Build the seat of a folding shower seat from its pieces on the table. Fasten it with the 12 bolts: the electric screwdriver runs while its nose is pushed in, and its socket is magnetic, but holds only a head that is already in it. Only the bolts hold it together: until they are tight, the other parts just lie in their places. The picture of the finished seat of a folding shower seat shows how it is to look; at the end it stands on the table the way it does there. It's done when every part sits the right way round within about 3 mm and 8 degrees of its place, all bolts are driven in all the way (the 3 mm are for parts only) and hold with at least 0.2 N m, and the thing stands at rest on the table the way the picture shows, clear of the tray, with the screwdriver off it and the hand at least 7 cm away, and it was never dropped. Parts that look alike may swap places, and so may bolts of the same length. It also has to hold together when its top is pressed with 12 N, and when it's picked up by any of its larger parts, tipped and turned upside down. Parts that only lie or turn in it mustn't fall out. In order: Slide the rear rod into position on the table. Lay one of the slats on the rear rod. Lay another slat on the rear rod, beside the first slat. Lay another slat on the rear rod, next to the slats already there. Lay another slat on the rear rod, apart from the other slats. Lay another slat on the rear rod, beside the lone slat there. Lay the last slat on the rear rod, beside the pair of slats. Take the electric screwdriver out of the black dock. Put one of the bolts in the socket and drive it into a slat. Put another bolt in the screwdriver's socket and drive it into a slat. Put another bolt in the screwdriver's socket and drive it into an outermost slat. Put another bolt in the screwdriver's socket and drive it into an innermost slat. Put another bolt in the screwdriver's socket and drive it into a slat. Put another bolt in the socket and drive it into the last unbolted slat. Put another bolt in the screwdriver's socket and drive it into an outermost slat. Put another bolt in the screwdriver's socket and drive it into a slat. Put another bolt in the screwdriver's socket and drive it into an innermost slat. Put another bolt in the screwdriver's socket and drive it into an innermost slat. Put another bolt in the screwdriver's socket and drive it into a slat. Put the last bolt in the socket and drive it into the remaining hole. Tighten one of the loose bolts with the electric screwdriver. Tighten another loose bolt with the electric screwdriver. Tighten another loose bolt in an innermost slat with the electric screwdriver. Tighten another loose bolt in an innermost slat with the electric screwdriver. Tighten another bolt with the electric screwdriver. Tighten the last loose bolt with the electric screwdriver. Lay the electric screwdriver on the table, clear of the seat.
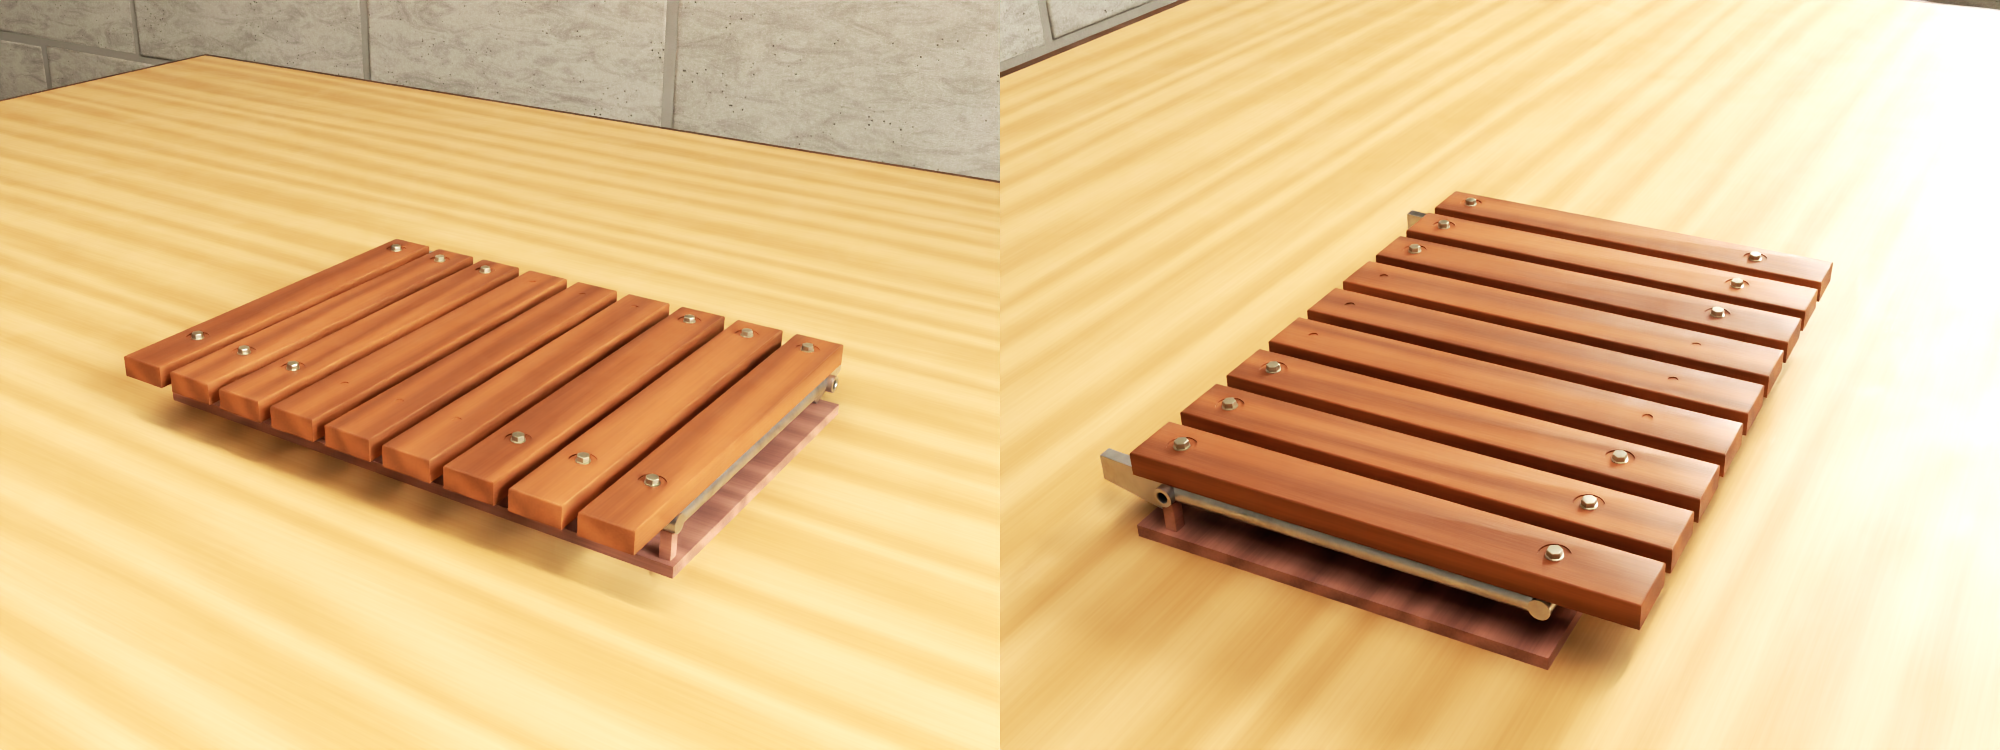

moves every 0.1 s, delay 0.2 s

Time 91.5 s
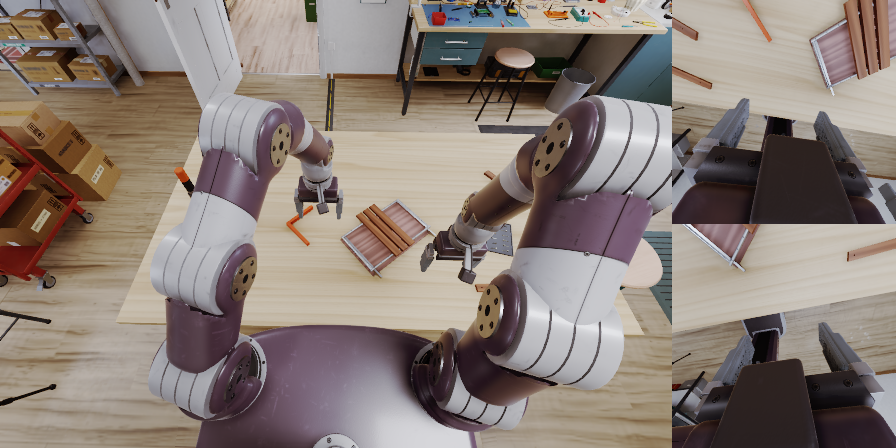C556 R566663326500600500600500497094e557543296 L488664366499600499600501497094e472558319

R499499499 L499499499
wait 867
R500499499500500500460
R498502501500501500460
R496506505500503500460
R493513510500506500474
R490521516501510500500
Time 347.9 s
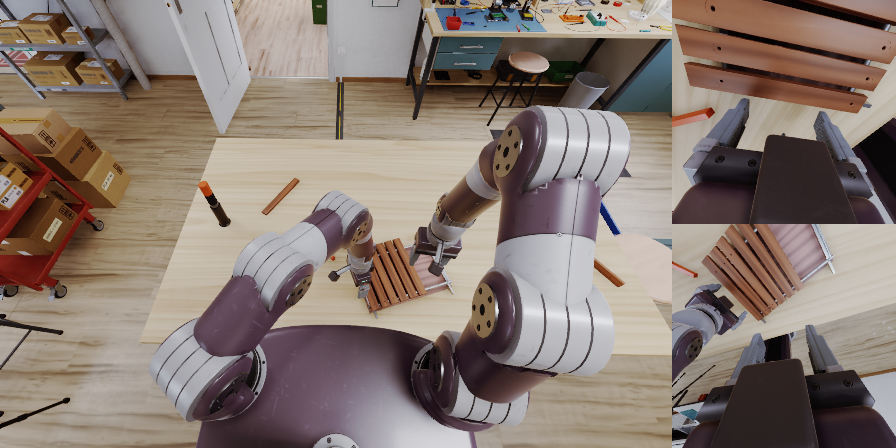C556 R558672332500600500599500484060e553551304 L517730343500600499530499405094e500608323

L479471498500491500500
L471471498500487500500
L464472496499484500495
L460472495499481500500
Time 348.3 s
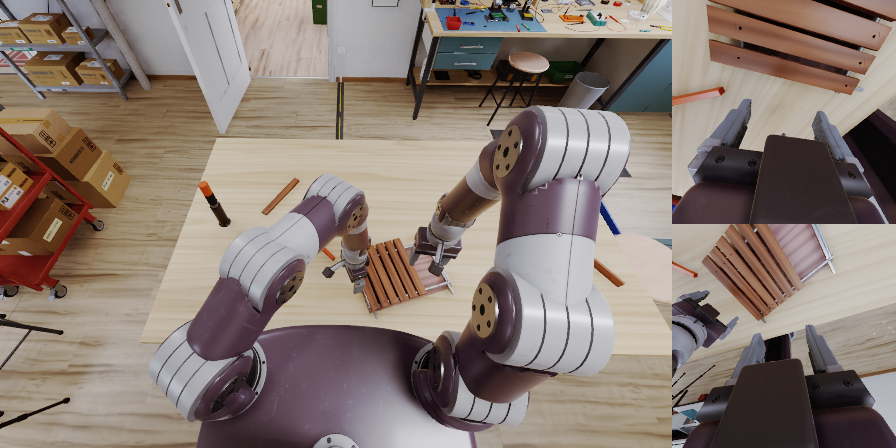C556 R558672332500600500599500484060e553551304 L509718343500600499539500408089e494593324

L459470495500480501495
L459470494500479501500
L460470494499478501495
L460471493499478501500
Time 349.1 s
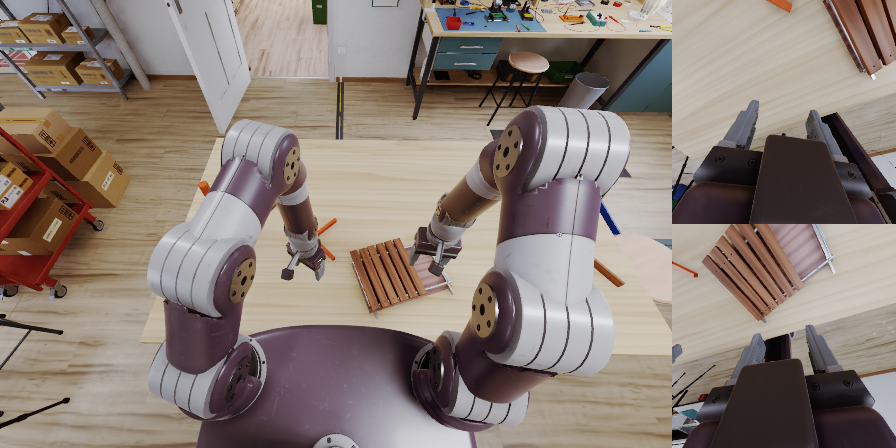C556 R558672332500600500599500484060e554551304 L477693338500600500584499445069e471569322

L459471495499475501496
L462472496499476501500
L466476496500478501500
L472480497500482501500
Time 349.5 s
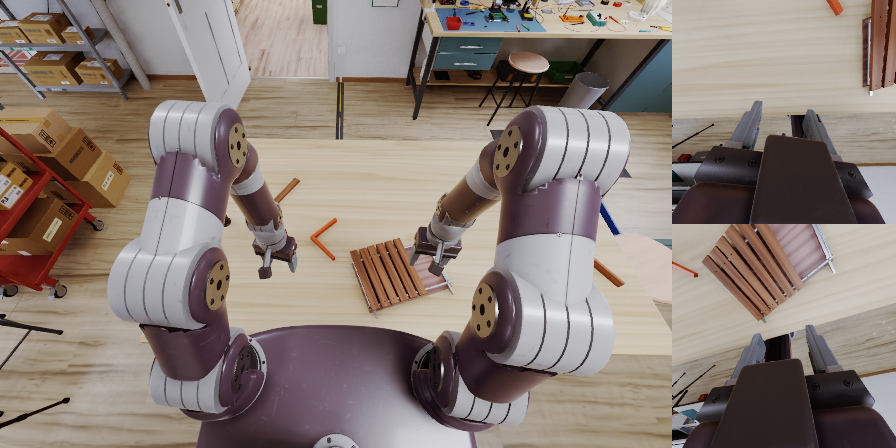C556 R558672333500600500599500484060e554551304 L458679336501600499599499484060e454555313

L481486498499487501500
L489492499499492501500
L495496499
hold
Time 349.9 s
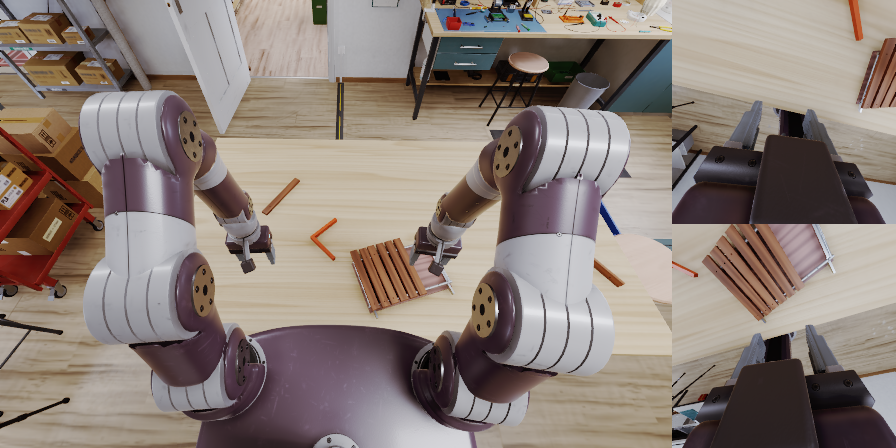C556 R558672333500600500599500484060e554551304 L448672335501600499600500507060e449550309

hold
hold
hold
hold
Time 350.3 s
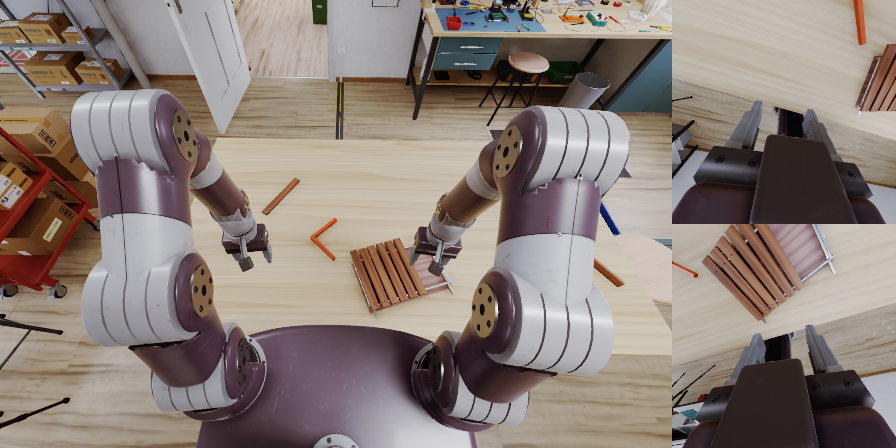C556 R558672333500600500599500484060e554551304 L447671335500600498600500510060e449550308

hold
B500497500
B500491500
L501499499 B500483500
B500475500
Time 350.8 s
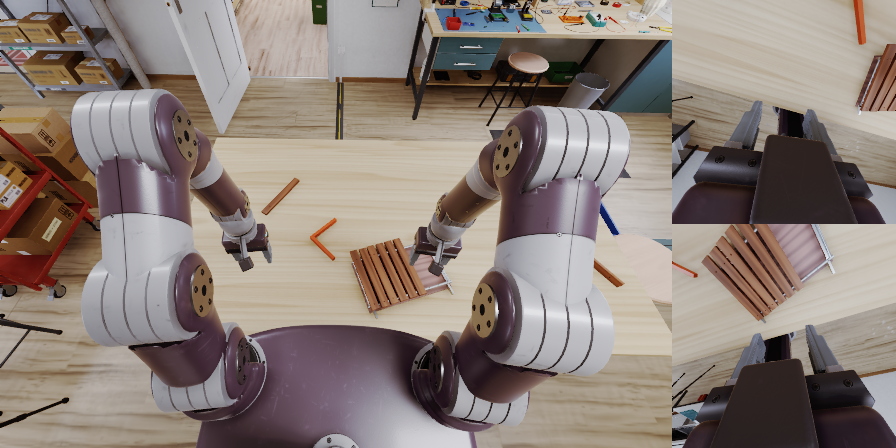C556 R559671333500600500599500484060e555551304 L447672335500600498600500510060e450550308

B500469500
B500463500
B500456500
B500450501
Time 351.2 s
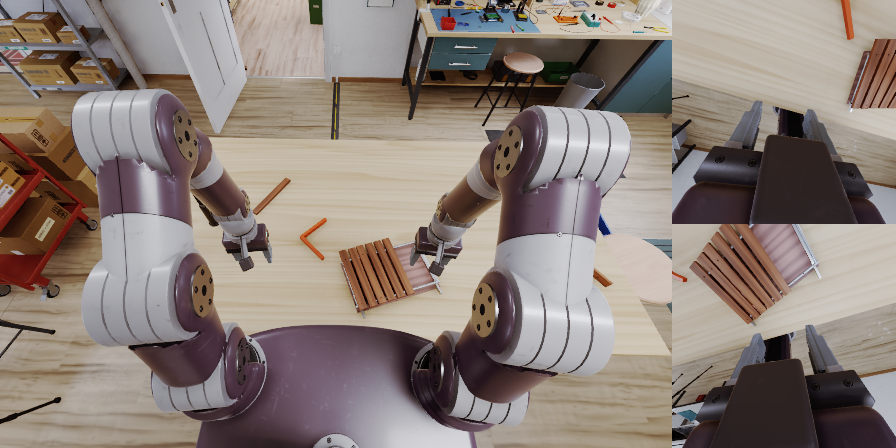C556 R558672333500600500599500484060e554551304 L447671335500600498600500510060e449550308

B500446501
B500442500
B500438500
B500435500
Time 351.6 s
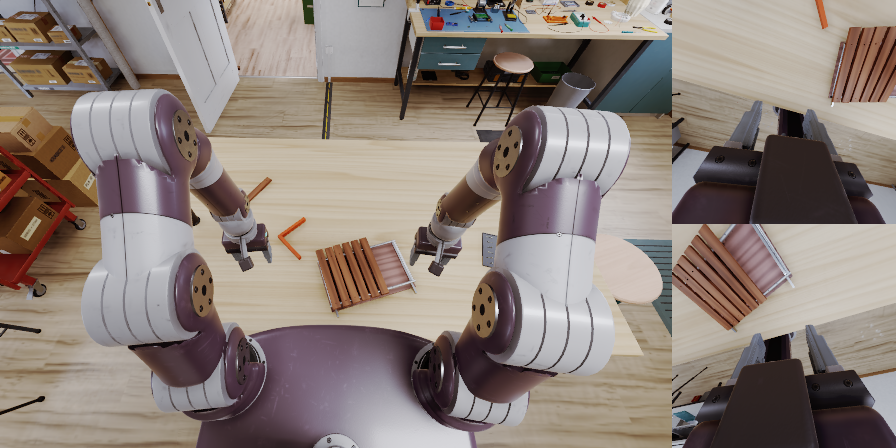C556 R558671333500600500599500484060e554551304 L447671335500600498600500510060e449550308

B500432500
B500430501
B500430501
B500430500
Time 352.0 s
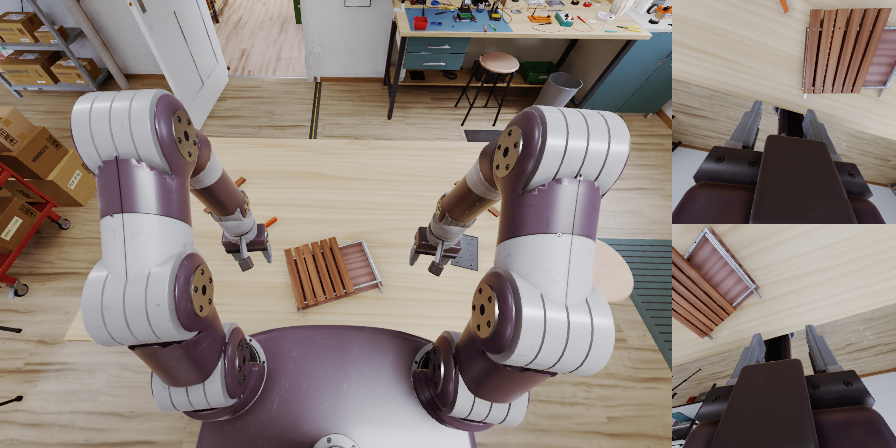C556 R558672333500600500599500484060e554551304 L447671335500600498600500510060e449550308

B500431500
B500433500
B500435500
B500438501
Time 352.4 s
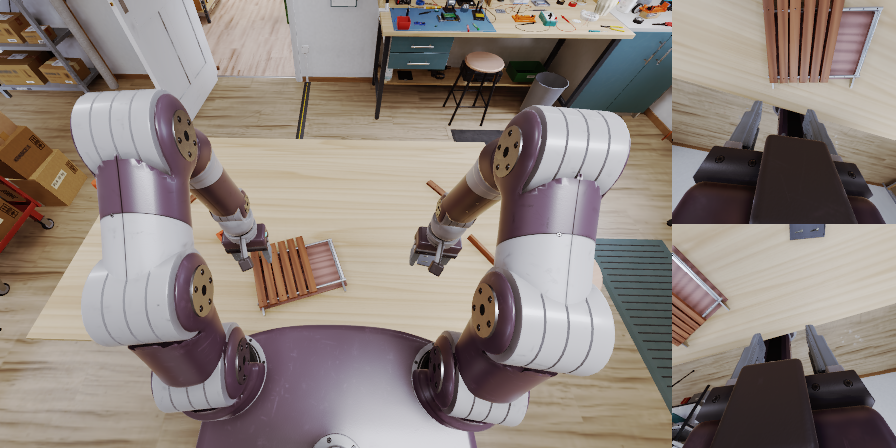C556 R558672333500600500599500484060e553551304 L446671335500600498600501510060e448550308

B500442501
B499446500
B499451500
B500457500
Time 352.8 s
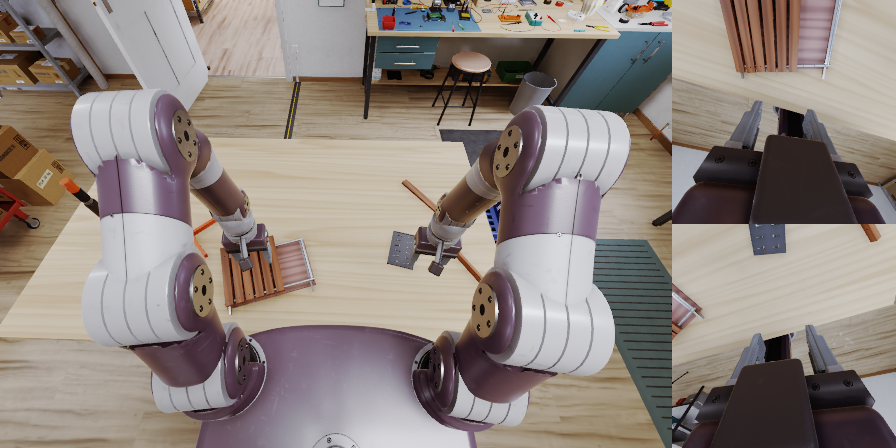C556 R558672332499600500599500484060e553551304 L446671335500600498600501510060e448550308

B500463500
B500469500
B500476500
B500483500
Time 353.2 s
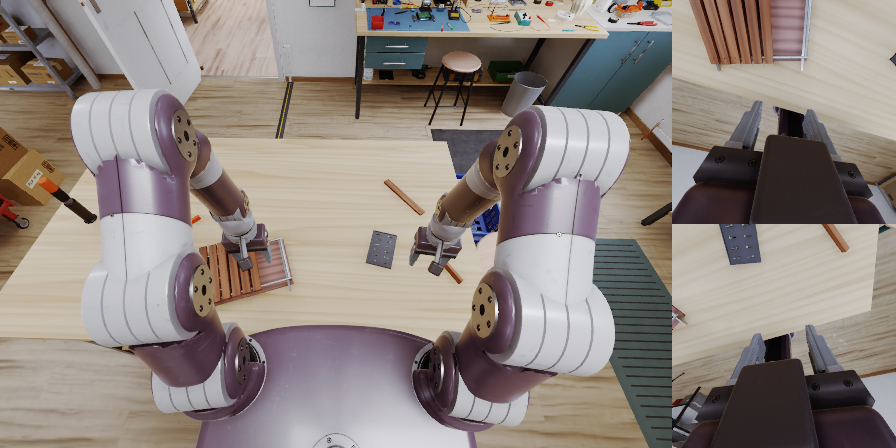C556 R558672333499600500599501484060e553551304 L446671335500600498600501510060e447550308

B500490500
hold
hold
hold
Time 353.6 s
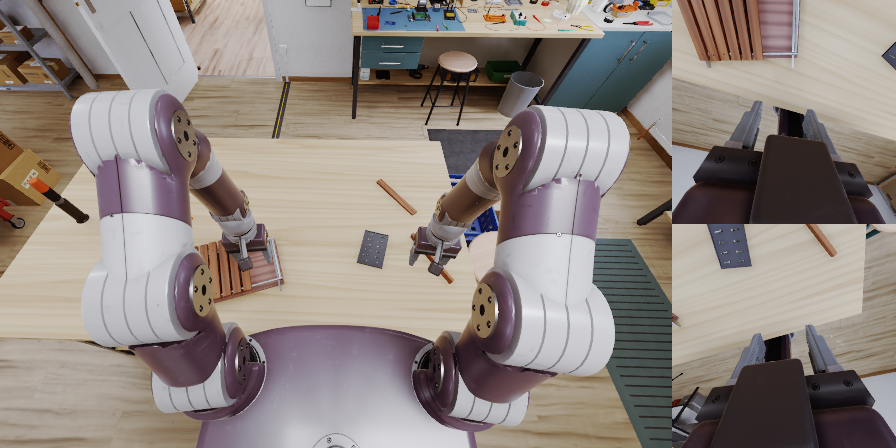C556 R557672333499600500599501484060e552551304 L446671335499600498600501510060e447550308

hold
hold
hold
hold
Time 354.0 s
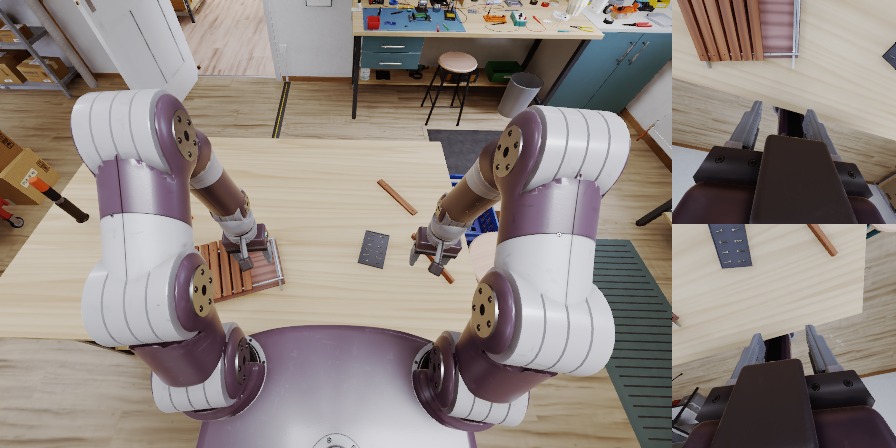C556 R558672333500600500599500484060e554551304 L447671335500600498600500510060e449550308

hold
hold
hold
hold
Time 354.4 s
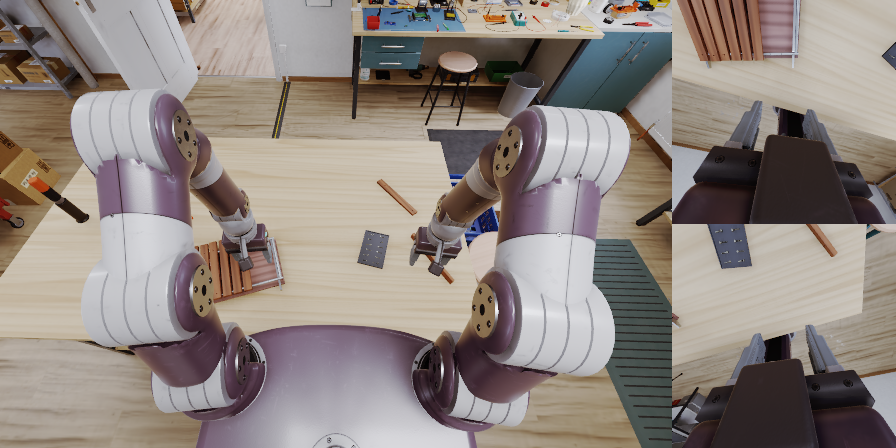C556 R558672333500600500599500484060e554551304 L446671335500600498600500510060e449550308

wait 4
R502502501500499500500
R504506504500498500476
R508511510500495500500
R512516516500492500500
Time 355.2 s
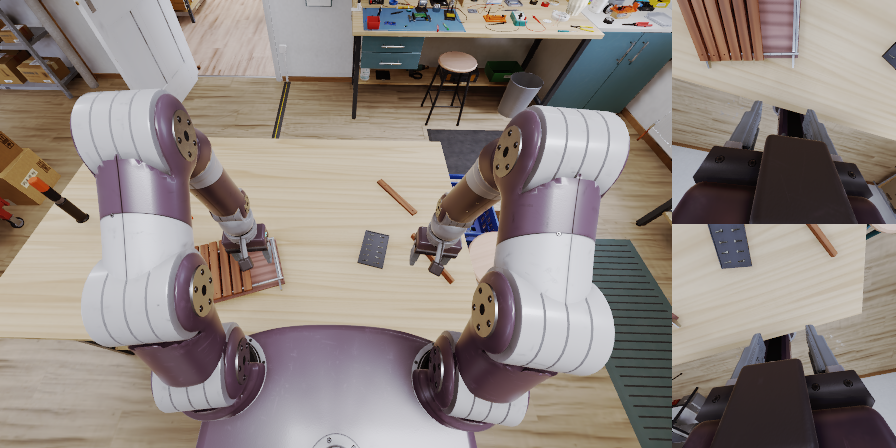C556 R558672333500600500599500485060e554551305 L447671335500600498600500510060e449550308

R516522522501490500500
R519527526501488500500
R521529528501487499500
R521529529501487499500
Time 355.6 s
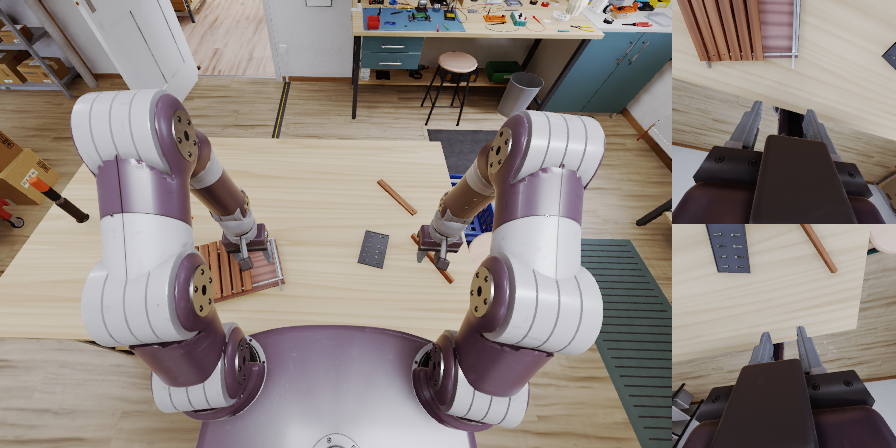C556 R563680340499600499600501496036e558558313 L447671335500600498600500510060e449550308

R521528528501486500500
R520528527501485500500
R520529527501485499500
R519529526501485499500
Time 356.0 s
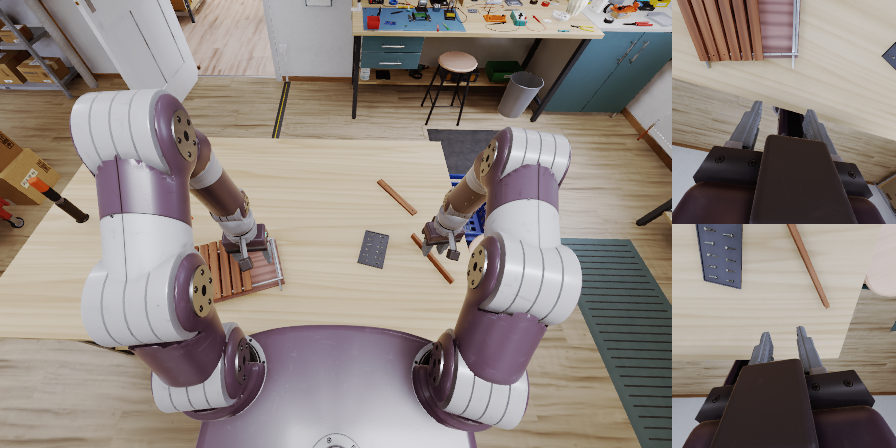C556 R573693353499600499599501516036e565573323 L446671335500600498600500510060e448550308

R518528525501486499500
R518528524501487499500
R515529520501490499500
R510529515502493499500
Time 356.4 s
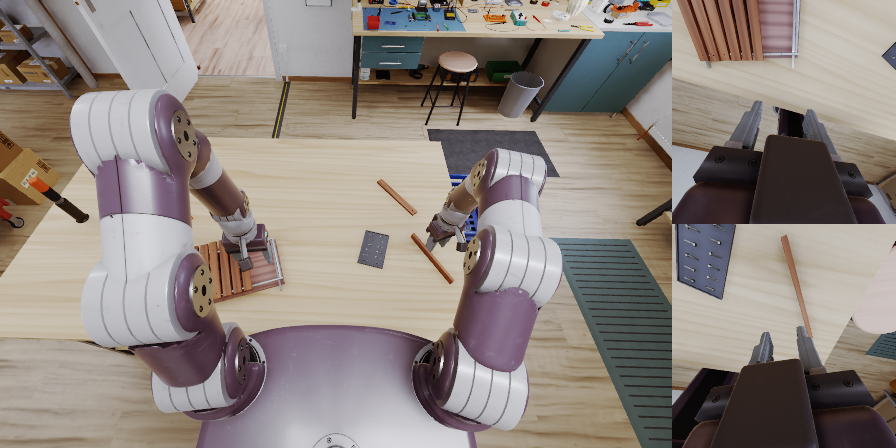C556 R581706365499600499592501538036e570590330 L446671335500600498600500510060e448550308

R506526508502496500500
R503522503501498500500
R500517501
R499511500
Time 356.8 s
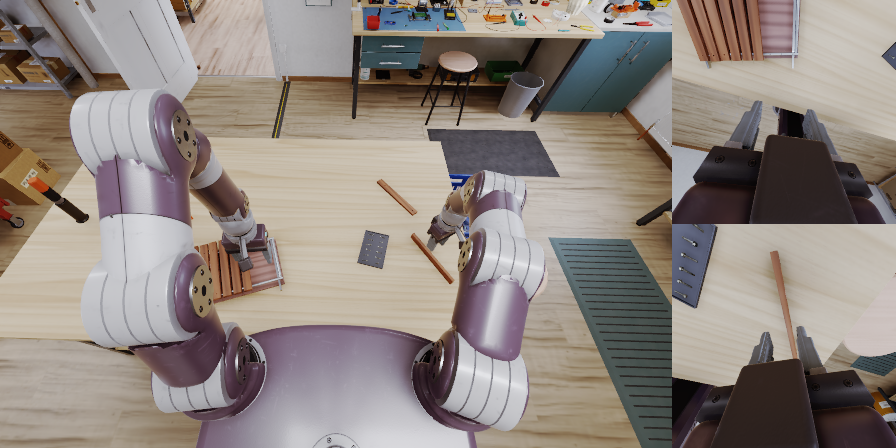C556 R586720372499600499587501549036e573608333 L446671335500600498600500510060e448550308

R500505499
R500501500
hold
hold
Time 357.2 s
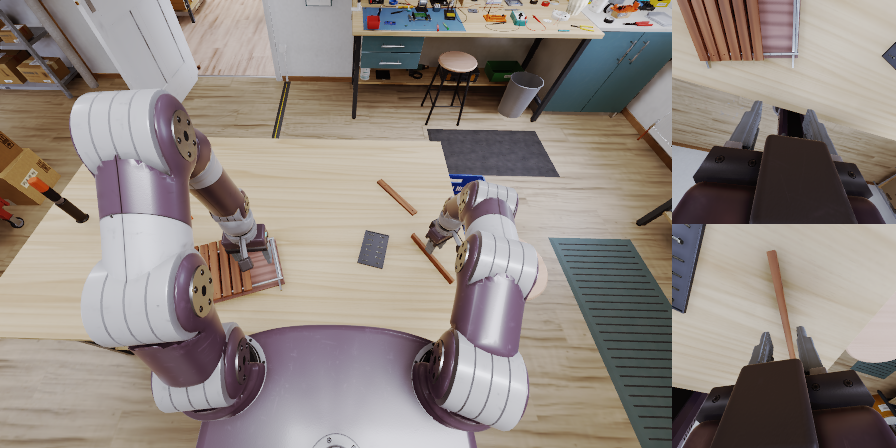C556 R586725372499600499587501549036e573612333 L446671335500600498600500510060e448550308

hold
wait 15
R500504498
R500510498
R501517500
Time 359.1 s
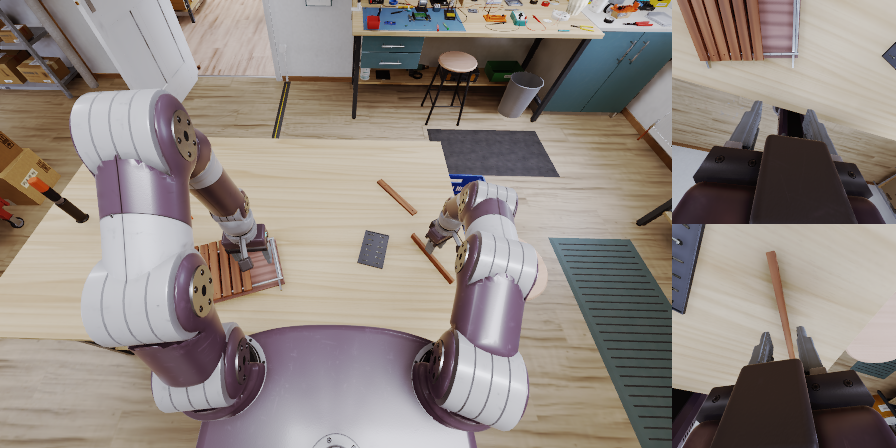C556 R586725372499600500587501549036e573611333 L446671335500600498600500510060e448550308

R501522501
R500521500
R500516499501499499500
R500511498
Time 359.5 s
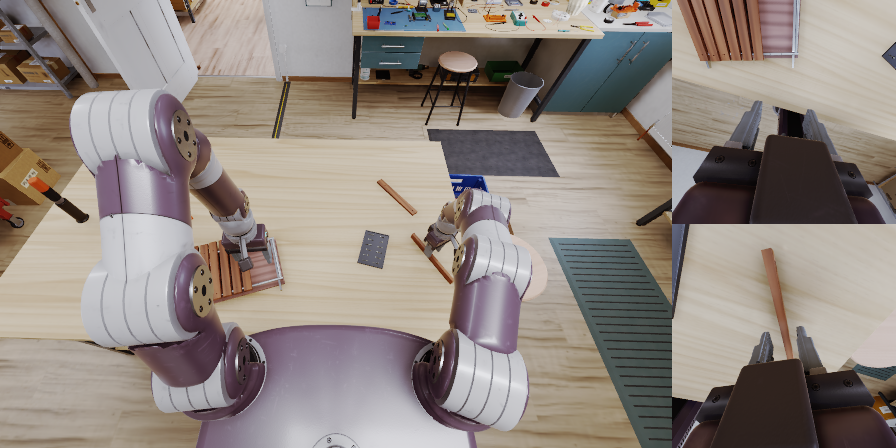C556 R587734373499600499587501549036e573622333 L446671335500600498600500510060e448550308

R499507499501500500500
hold
hold
hold
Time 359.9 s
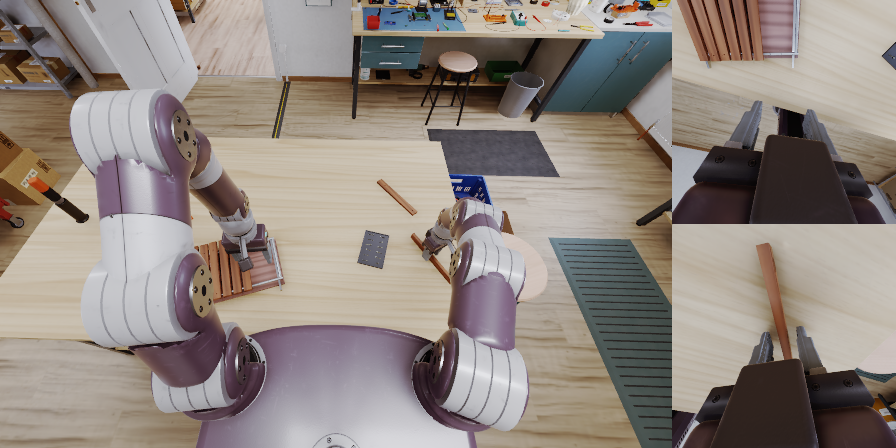C556 R587739372500600500587500550036e573626333 L446671335500600498600500510060e448550308

hold
hold
hold
R500499499500500500464
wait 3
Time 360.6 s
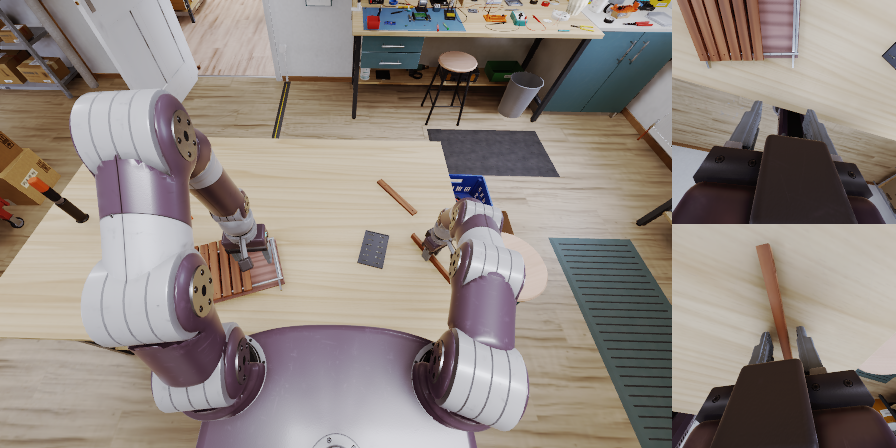C556 R587739373500600500587500550013e573626333 L446671335500600498600500510060e448550308

hold
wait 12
R499496499 L502500500500502500500
R499491499 L507502501500506500495
R499481500 L514504503500512500500
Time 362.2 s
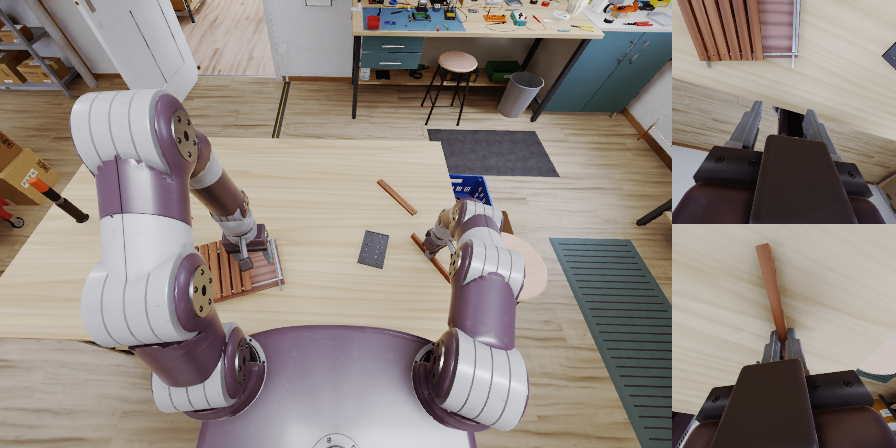C556 R587739372500600500587500550011e573626333 L447671335500600498600500509060e448550308

R499470500 L521507506500518500495
R497464500502500499500 L529510508500523499500
R494464501506499498500 L536512510500528499495
R490470504512497496500 L540513511501531499500
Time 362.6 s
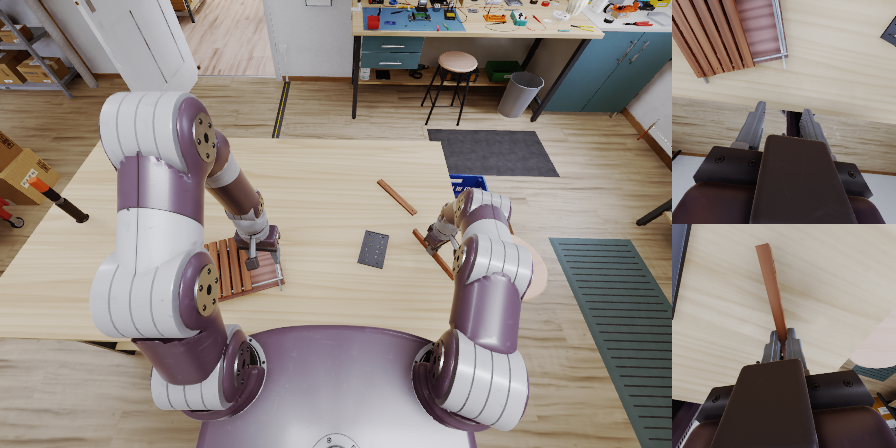C556 R586729373500600501587499550011e573617333 L454674337499600498599501487051e452552310

R486479506517496494500 L542514511501532499500
R482487506520495494500 L538513510501529499500
R479493506521495495500e484495489 L532511509500524499500
R477496505521495495500 L529509508500521499500e519512507
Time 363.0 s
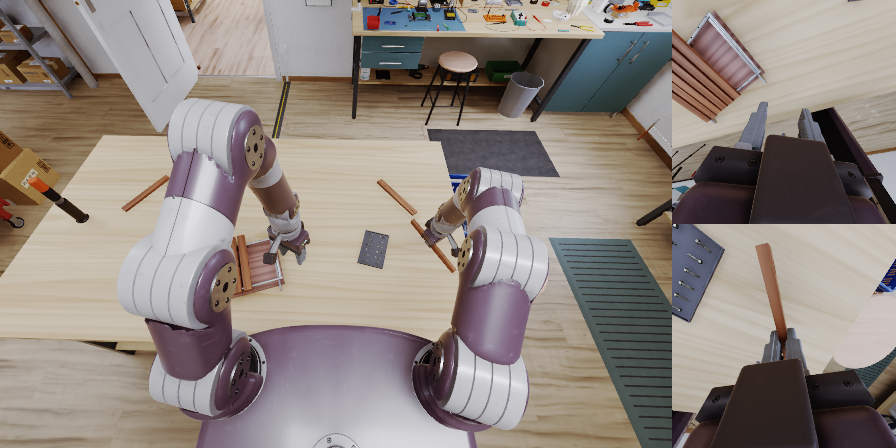C556 R581718375507597522584482552011e569601332 L471681342499600498583500444046e464558316

R472495504522492494500 L528508507501520499500
R466491506526489493500 L527509508501520499500
R460490502526485491500e476517491 L522509506500517499500
R458486498525482490500 L516504504500511499500
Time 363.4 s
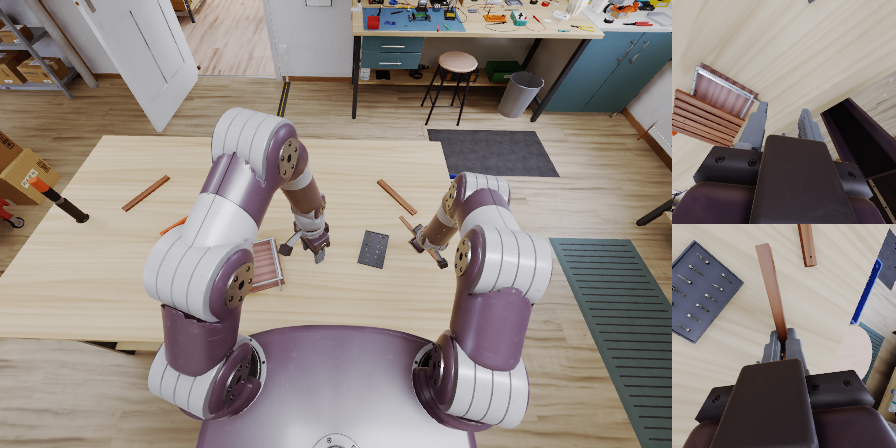C556 R571716378511583554575457550011e561600329 L485685346498600499560500420046e473563319

R457486495523481488500 L508501501500506499500
R458486494521480487500 L502499500
R457489492519480487500
R455492489519481487500
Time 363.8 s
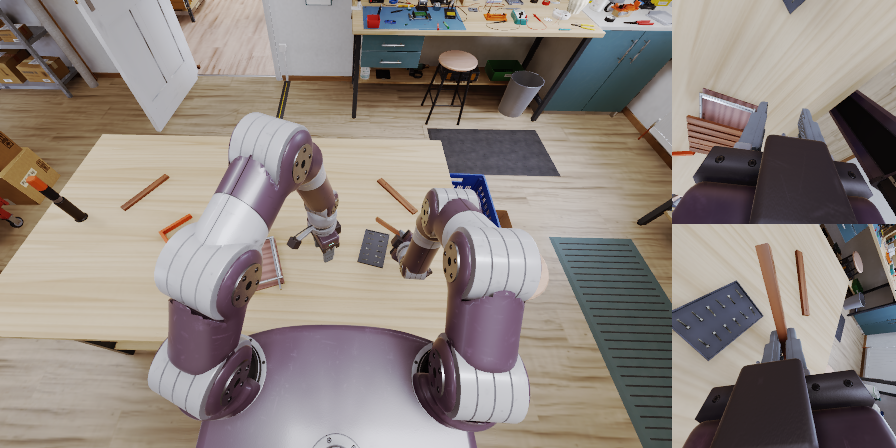C556 R553709377505557582552428547011e551605325 L491685348499600498547499412046e478566320

R454493487519482488500
R454493484517482490500
R454493481516482491500
R455492478516483493500
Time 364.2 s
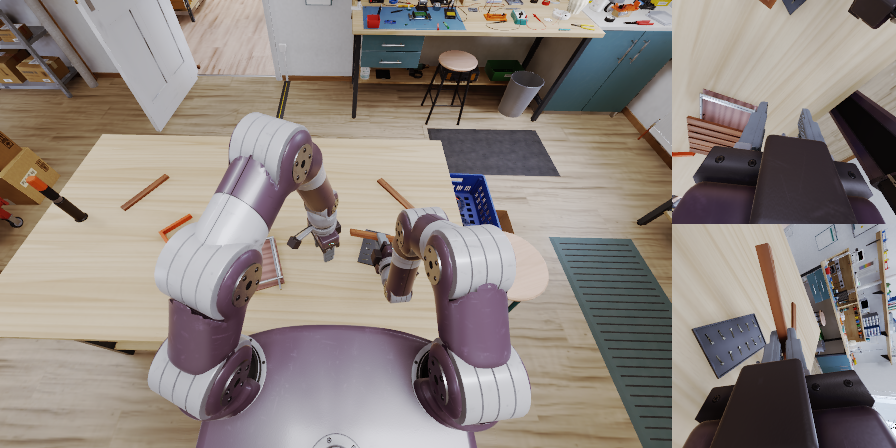C556 R531705371486531594521408533011e538618321 L491685348499600498547499412046e478566320

R456491477516484494500
R456490476515485494500
R461491476514486496500
R467492478512488497500
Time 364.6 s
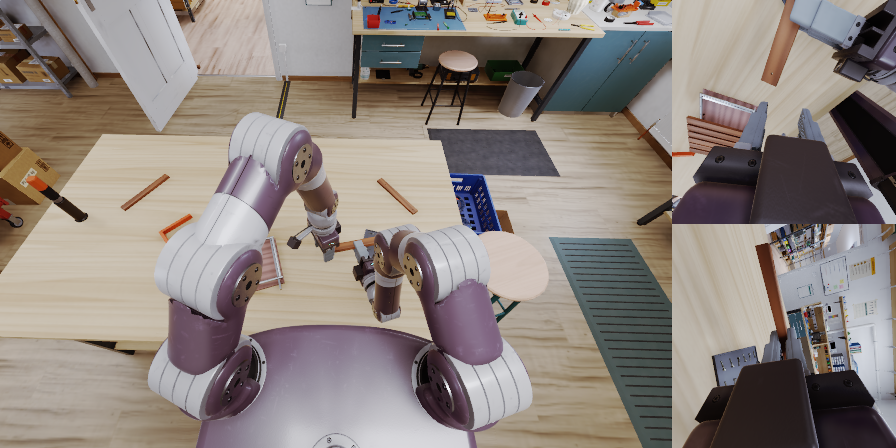C556 R511701362466512594505401514011e528626315 L491685348499600498547499412046e478566320

R476494483508491498500e492508488
R484496488505494499500
R492497493503496499500
hold
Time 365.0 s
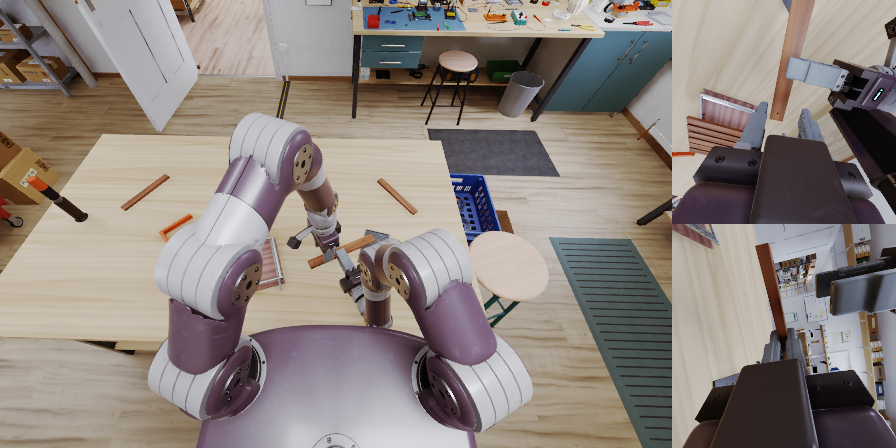C556 R501699355455501589501400502011e524630311 L491686348499600498547499412046e478566320

hold
hold
hold
hold
hold
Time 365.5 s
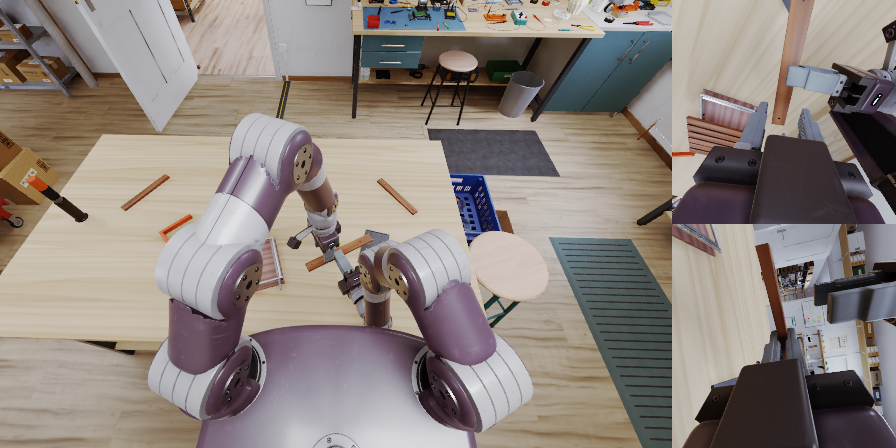C556 R500698354453500588500400500011e524630310 L491686348499600498547499412046e478566320

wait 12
L500501499
L499506499501500500500
L499512500501500499500
L500518500
L499521499
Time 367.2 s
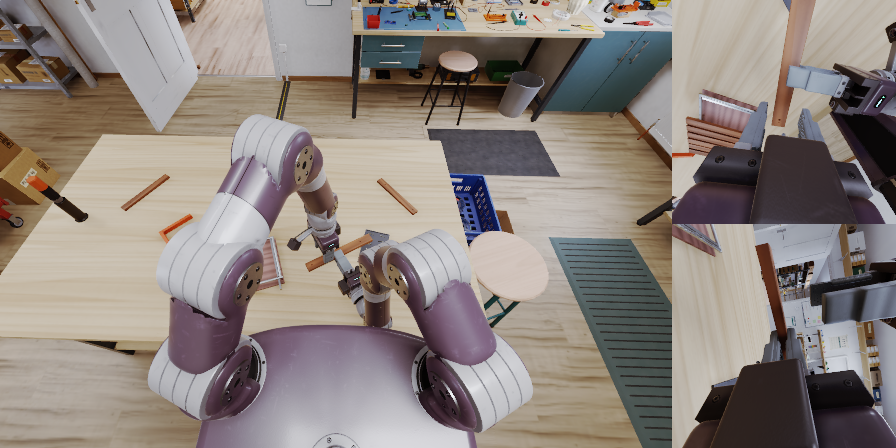C556 R500698354453500588500400500011e524630311 L491689349500600499547499412046e478568321

L499519500501500499500
L500513500
L500507499
L500503498
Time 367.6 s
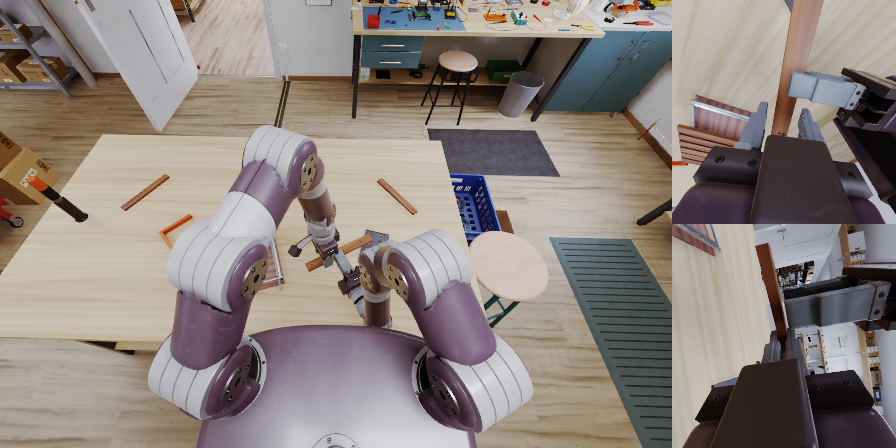C556 R500698354453500588500400500011e524630310 L490697349501600499547499412046e479575325

hold
L500500499
hold
hold
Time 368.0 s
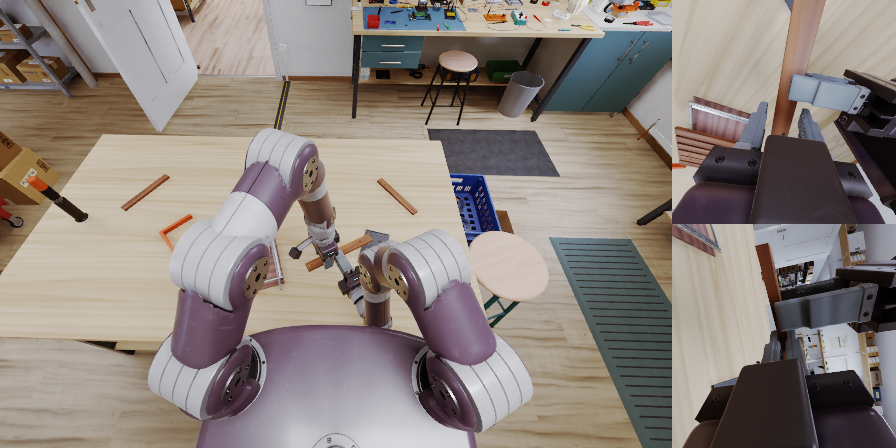C556 R500698354453500588500400500011e524630311 L490698349501600499547499412046e479576325

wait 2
L500499499500500500495
hold
L500499499500500500495
hold
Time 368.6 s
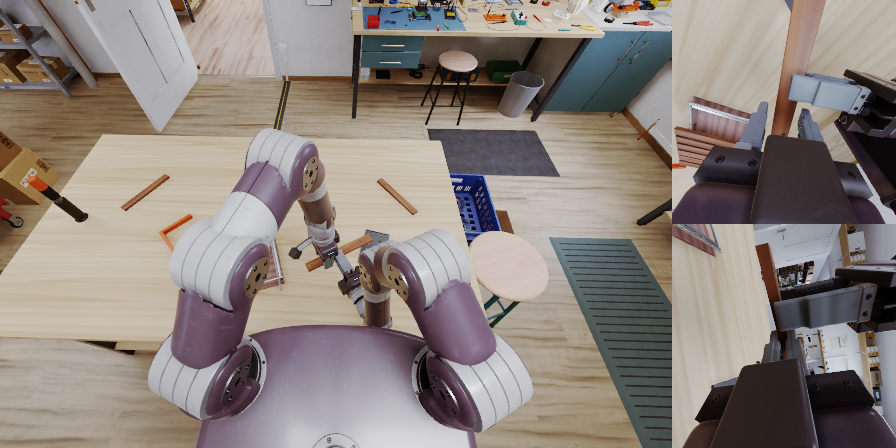C556 R500698354453500588500400500011e524630310 L490698349501600499547499412041e479576325

L500499499500500500495
hold
L500499499500500500495
hold
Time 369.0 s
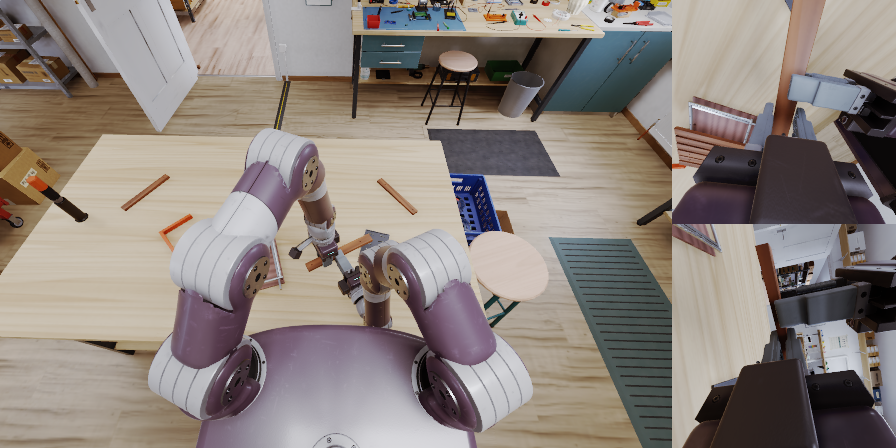C556 R500698354453500588500400500011e524630310 L490698349501600499547499412031e479576325

L500499499500500500495
hold
hold
hold
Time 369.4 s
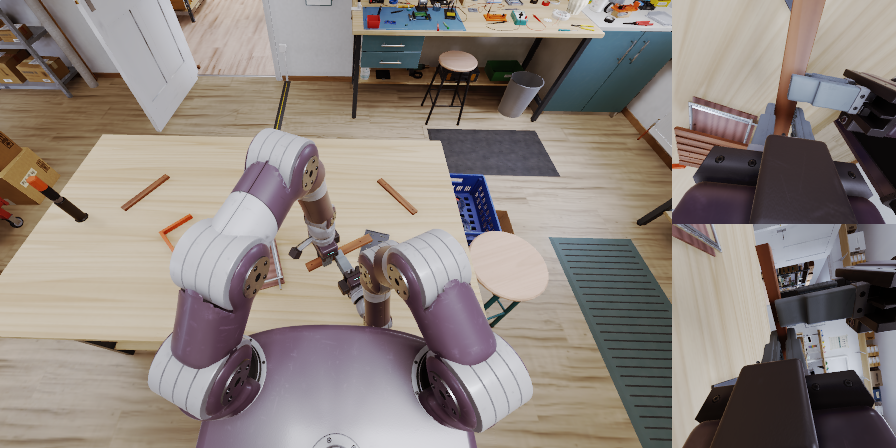C556 R500698354453500588500400500011e524630310 L490698349501600499547499412026e479576325

L500499499500500500505
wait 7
R499499499500500500518
hold
hold
hold
R501500498
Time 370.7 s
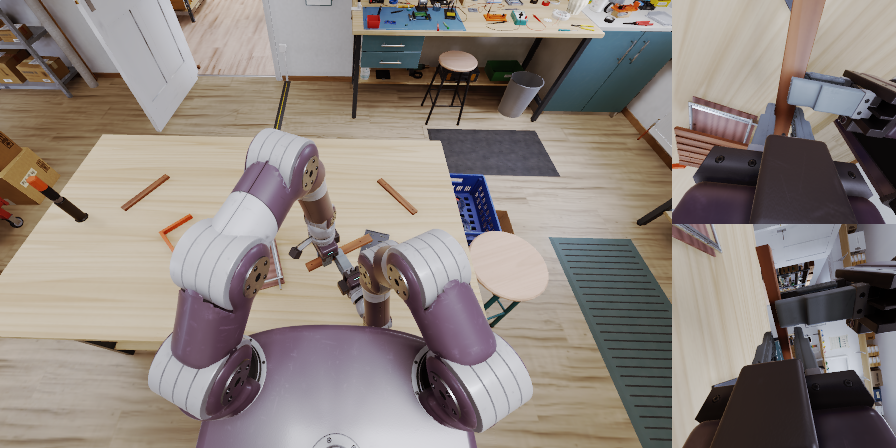C556 R500698354453500588500400500029e523630310 L491698349501600499547499412026e479576325

R503499495
R505498490500500500521
R510499486499501501500e506499491 L500498499
R515499485497503503517 L499496499
R522499489492505507500e511493494 L495494500501497500500
